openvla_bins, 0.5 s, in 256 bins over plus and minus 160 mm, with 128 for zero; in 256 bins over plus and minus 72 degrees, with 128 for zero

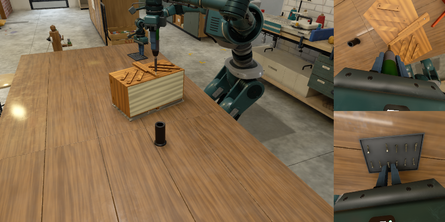R -183 -418 1771, 0 85 53, -66 -40 63, 11. L -49 -270 1001, -1 85 53, 24 -52 82, 31. Base. Camera 1373, 0 -85 -53

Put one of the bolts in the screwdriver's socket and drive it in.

128 128 128 128 128 128 25 129 129 130 128 128 128 3 128 128 128
